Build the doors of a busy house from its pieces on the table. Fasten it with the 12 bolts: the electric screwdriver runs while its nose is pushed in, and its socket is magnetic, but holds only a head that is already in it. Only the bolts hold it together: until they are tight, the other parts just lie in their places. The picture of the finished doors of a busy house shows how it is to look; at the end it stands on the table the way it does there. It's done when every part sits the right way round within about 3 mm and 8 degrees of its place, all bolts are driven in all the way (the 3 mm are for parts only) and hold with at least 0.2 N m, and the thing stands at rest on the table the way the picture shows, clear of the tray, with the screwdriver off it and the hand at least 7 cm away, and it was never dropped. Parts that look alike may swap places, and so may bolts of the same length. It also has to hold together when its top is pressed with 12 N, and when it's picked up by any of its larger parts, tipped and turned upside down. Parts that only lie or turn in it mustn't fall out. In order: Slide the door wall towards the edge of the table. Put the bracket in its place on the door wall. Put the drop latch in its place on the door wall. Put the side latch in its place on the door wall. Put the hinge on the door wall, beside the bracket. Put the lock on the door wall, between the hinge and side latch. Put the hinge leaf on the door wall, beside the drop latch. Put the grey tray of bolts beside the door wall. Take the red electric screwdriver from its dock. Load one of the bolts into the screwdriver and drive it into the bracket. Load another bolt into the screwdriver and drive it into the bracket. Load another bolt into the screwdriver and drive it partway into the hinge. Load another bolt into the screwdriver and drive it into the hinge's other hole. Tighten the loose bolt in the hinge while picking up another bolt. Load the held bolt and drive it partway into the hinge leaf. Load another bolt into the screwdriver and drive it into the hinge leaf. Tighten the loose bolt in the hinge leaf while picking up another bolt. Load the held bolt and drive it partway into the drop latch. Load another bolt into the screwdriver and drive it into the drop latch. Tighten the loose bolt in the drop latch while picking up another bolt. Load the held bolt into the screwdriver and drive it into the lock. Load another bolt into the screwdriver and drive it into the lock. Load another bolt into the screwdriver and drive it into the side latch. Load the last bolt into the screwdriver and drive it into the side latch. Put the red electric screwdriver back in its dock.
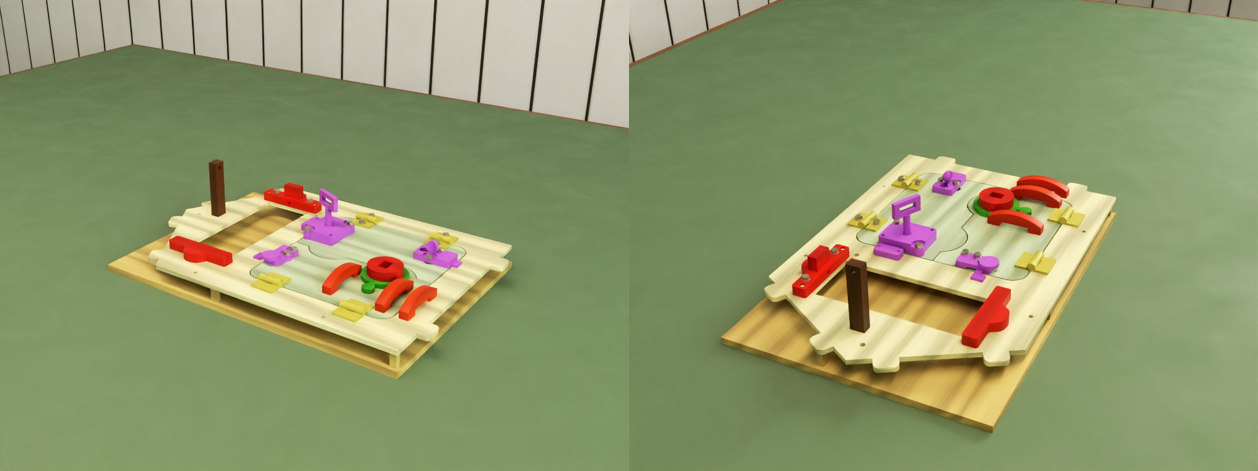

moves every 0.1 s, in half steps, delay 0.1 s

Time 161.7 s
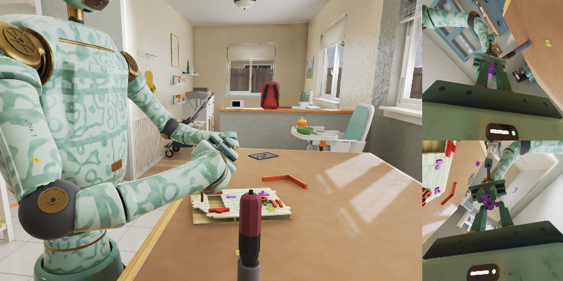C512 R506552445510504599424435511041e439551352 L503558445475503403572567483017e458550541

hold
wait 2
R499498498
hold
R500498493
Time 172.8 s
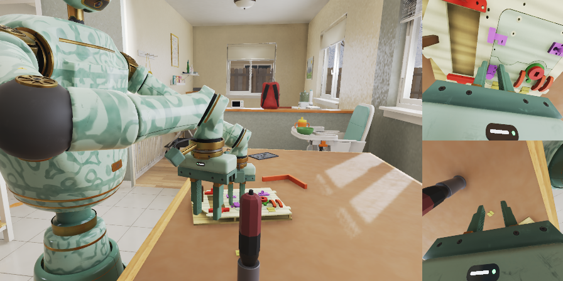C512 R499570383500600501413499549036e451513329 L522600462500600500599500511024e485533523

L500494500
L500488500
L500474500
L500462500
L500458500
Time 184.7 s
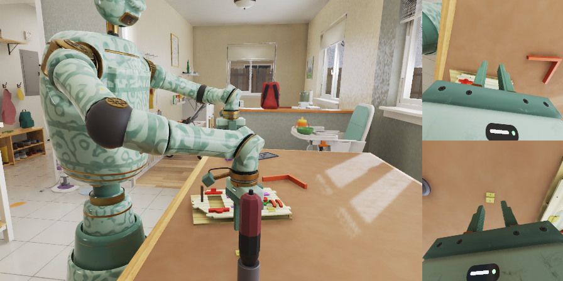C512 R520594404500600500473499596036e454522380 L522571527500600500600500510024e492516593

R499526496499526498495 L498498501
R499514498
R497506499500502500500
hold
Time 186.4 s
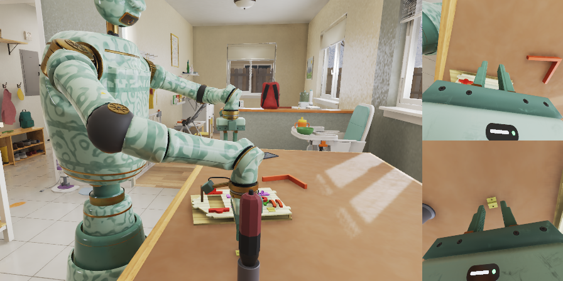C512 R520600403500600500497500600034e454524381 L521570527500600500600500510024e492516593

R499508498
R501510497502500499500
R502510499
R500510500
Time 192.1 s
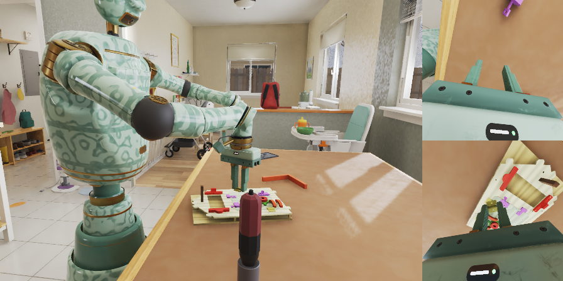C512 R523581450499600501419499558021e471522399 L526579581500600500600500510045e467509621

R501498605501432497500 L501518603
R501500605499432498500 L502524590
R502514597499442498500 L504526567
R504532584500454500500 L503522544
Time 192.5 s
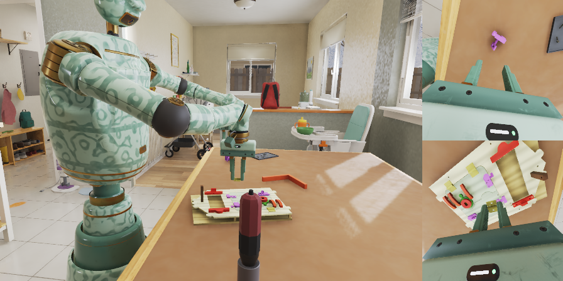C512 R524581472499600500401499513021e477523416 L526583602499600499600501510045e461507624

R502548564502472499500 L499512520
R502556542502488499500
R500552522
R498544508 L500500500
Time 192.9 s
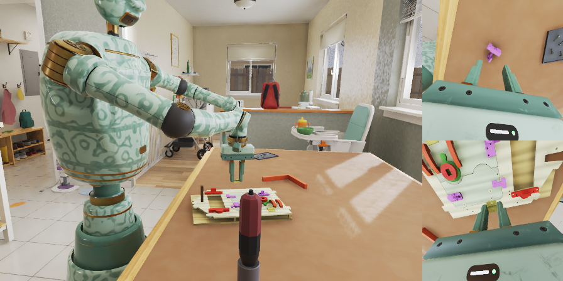C512 R525591487499600500401499489021e478528433 L527586608500600500600500510045e460507625

R500532500 L500500500
R501520497
R499510498
hold
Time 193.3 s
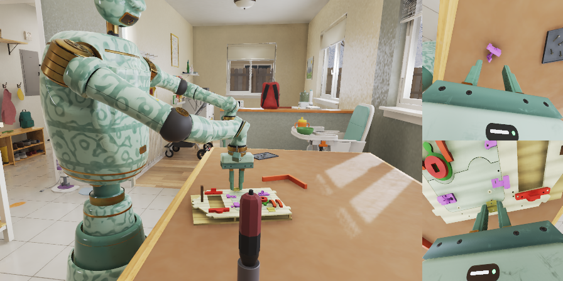C512 R525597487499600500401499490021e477530434 L527586608500600500599500510045e460507625

hold
hold
hold
hold
R500498500
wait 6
R499502498
R499504498
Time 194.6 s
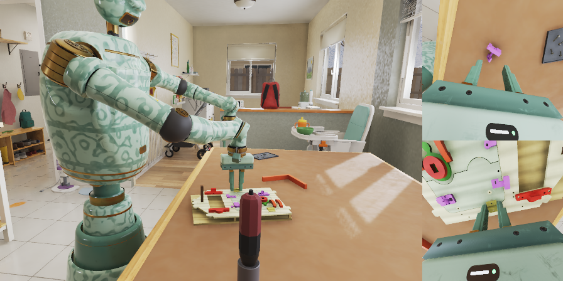C512 R525597487499600500401499490021e476531434 L527586608500600500599500510045e460507625

R499506498
R497506499
R497506499
R500506500
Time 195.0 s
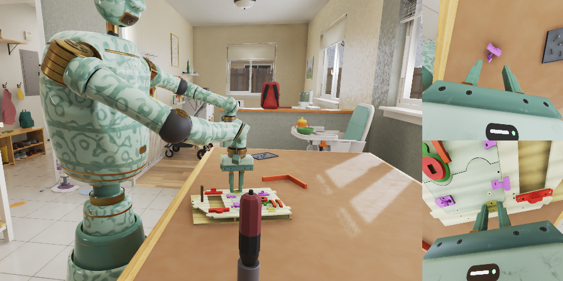C512 R525599487499600500401499490021e476531434 L527586608500600500599500510045e460507625

R500504500
R500500500
hold
hold
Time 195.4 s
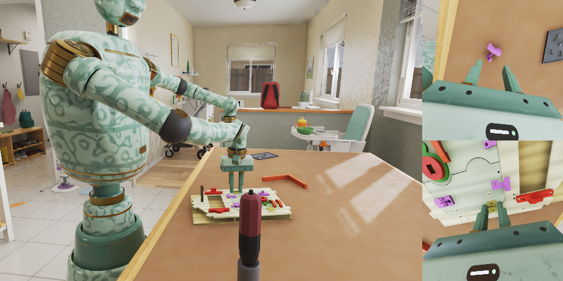C512 R525599487499600500401499490021e476531434 L527586608500600500599500510045e460507625

hold
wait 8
R500500500500500500514
R500500500499500498507
R500498500
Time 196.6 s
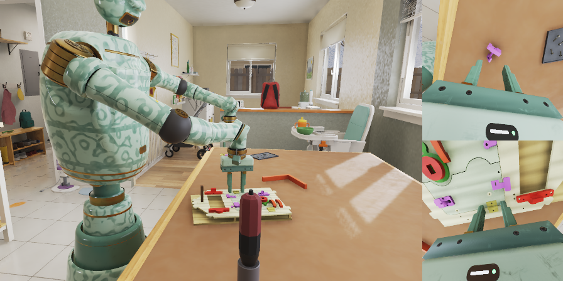C512 R525599487499600500401499490030e476531434 L527586608500600500599500510045e460507625

R497494499
R499488498
R500476500
R500464500
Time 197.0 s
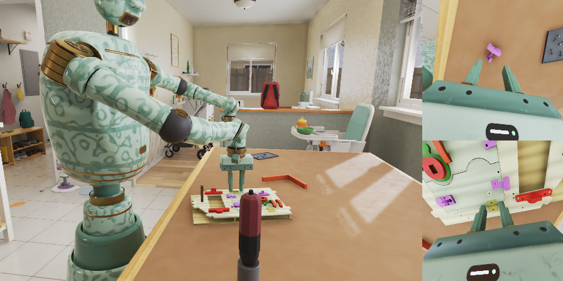C512 R525598487500600500401500490028e476531434 L527586608500600500599500510045e460507625

R499458498
R499462498
R498478501
R498492501
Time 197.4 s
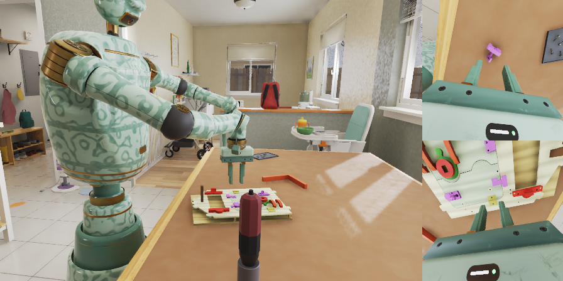C512 R525590487500600500401500490028e478528431 L527586608500600500599500510045e460507625

hold
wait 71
L500500500500502500508
L498508504499512498500
L496520508501524497500
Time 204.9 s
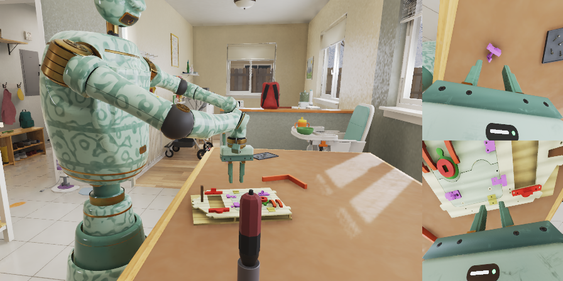C512 R524590487500600500401500490028e478528431 L527586608500600500600500509053e460507625

L493534512501534494500
L494544513501540494500
L495540511501532497500
L496528505501518497500
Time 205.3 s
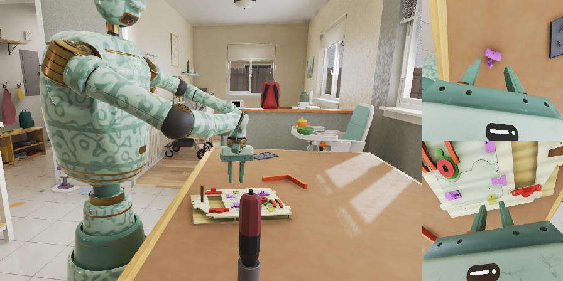C512 R524590487500600500401500490028e478528431 L526593610502600500599497487053e459509625

L498514501
hold
hold
hold
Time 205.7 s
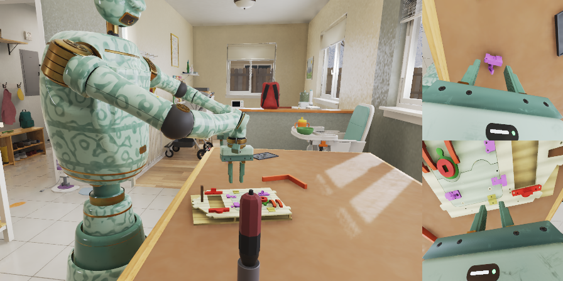C512 R524590487500600500401500490028e478528431 L526597611504600499598496480053e459510624

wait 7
L500504500
L500512500
L500518500500502500500
L498522501
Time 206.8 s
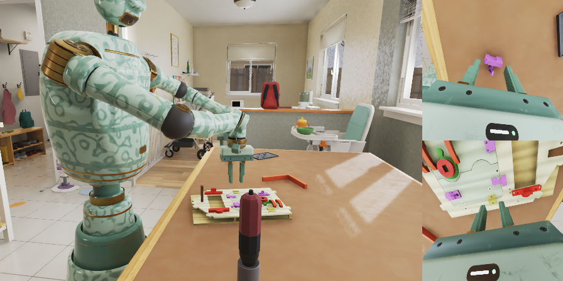C512 R524590487500600500401500490028e478528431 L526598611504600499598496479053e460511624

L498520501
L500514500
L500508500
hold
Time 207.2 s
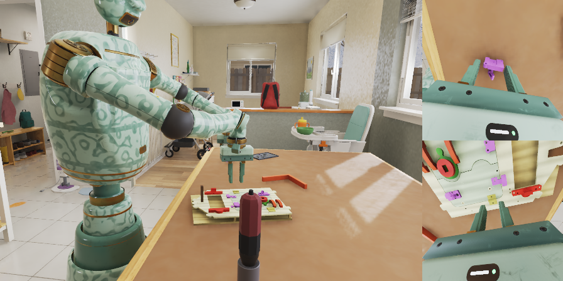C512 R524590487500600500401500490028e478528431 L526602611504600499598496479053e461513623

hold
L500498500500500500479
hold
hold
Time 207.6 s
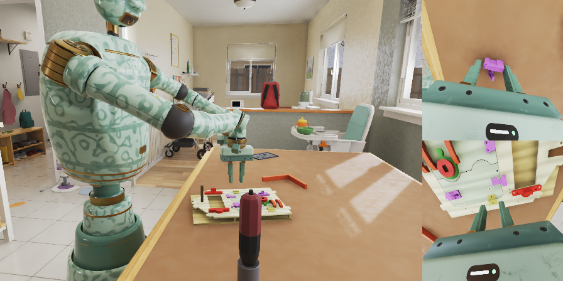C512 R524590487500600500401500490028e478528431 L526602611503600499598496479040e461514623

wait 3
L499498498500500500490
hold
L500498500
L501494502
L500484500
L500466500
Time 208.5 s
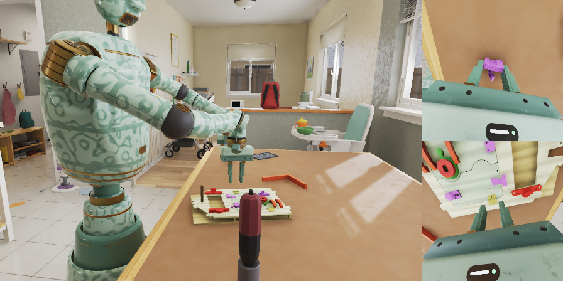C512 R524590487500600500401500490028e478528431 L526602611503600499598497479040e460513623

L500450500
L501450502
L501460502
L500478500
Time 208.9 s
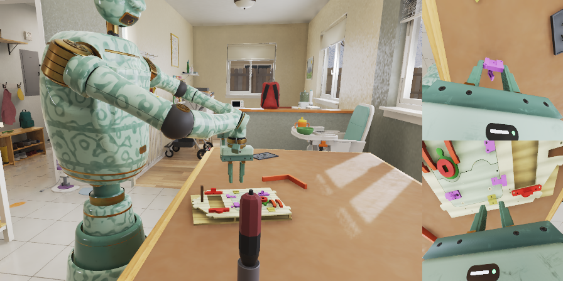C512 R524590487500600500401500490028e478528431 L526593611504600500598496479040e459509625

hold
L499498498
L500498500
hold
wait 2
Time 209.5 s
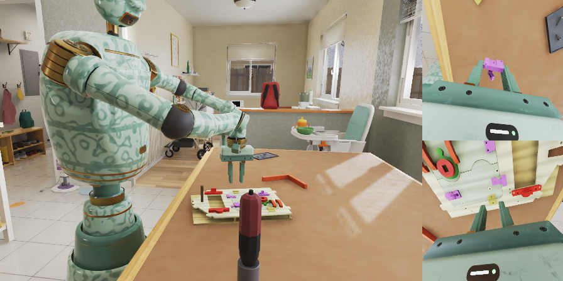C512 R524590487500600500401500490028e478528431 L526591611503600499598497479040e459508625

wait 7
L499492496
L498480487
L499464469498500501500
L498454446493504504500
L498456422487508509500
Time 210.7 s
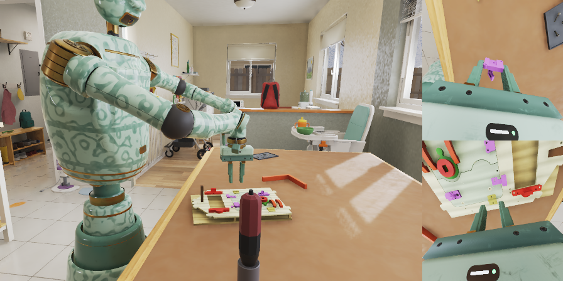C512 R524590487500600500401500490028e478528431 L526586607503600499598497479040e459506625

L498468400480510516500
L499478387475512519500
L497484384472514519500
L496484382471516517500
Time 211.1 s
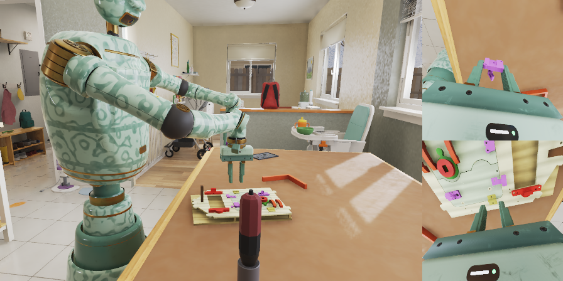C512 R524590487500600500401500490028e478528431 L526580589494599487596503472039e464509622

L496484382471514517500
L496484382471514517500
L497482384470514516500e544520458
L497480384470512516500
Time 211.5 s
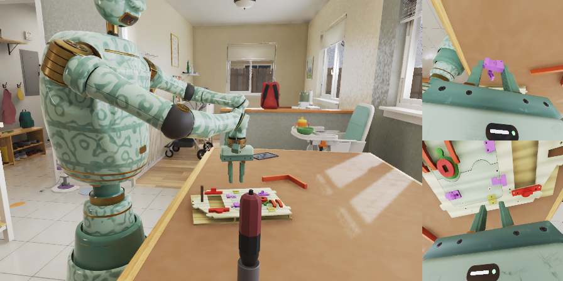C512 R524590487500600500401500490028e478528431 L525576562477591466591508460039e475516613

L495482385468512514500
R497492495 L492484385468512514500
R492476491 L494484386467512512500
R483454482503496498505 L496482387467510512500
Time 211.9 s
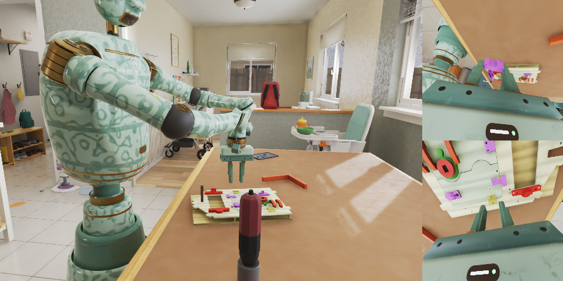C512 R524589487500600500401500490028e478527430 L524573538464579450586508450040e483522602

R474432476509490492500 L499484387467510512500
R467416469515482483510 L499484387467508512500
R464406468519472475500 L497480384467508512500
R463404467523468470500 L495480385466508511500
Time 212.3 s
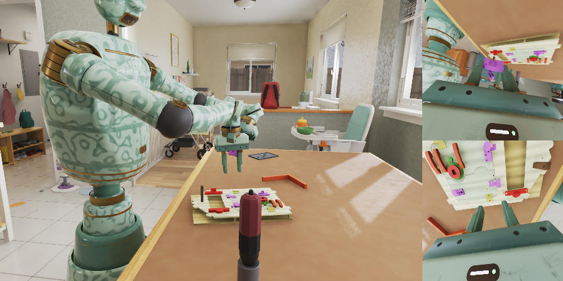C512 R520576483507600506402508483039e477524417 L524570518454564438582504443040e488527591

R466402467524466467500 L496482387468508510500
R472416473520468469500 L493490396472506509500
R482442483517474474500 L488494410477502506500
R492478496512484482500 L479502430485500503500
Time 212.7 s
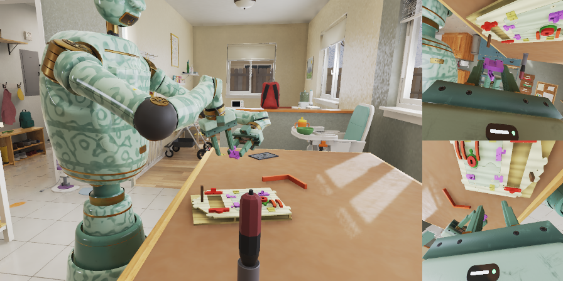C512 R513557476526593525413533465039e470522398 L523566494446545429578497438040e492532573

R503512508505492489500 L474512447e496514476
R509530513502496496500 L474514462
R511532512 L481512475500500500500
R507520507 L487508485
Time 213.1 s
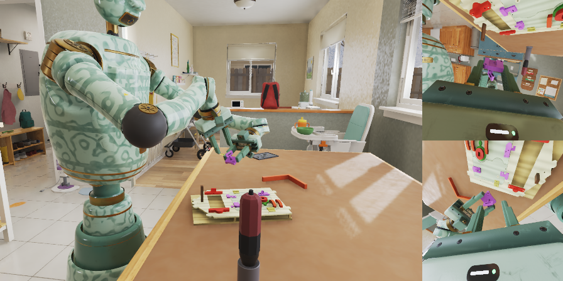C512 R513557477532589532419543460039e466526395 L518568482445539426578494438040e492535566

hold
hold
hold
hold
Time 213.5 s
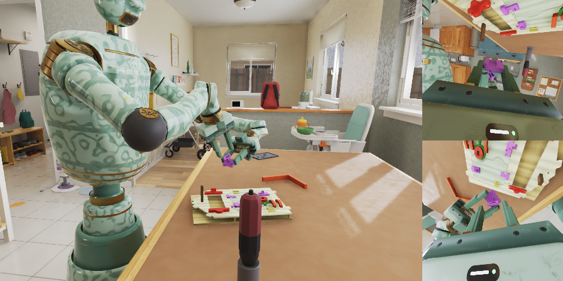C512 R514560478531589532419543460039e465527396 L516569480445539426578494438039e491536565

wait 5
R498500501
R499504503500502500500
R502508503500504500500
R503514505500504500500
R504518507500504500500
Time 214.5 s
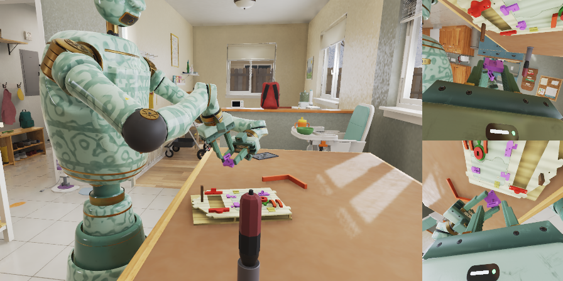C512 R514561478532589532418543461039e465528396 L516569480445539426578494438039e491536565

R504518507
R503512505
R504506502
hold
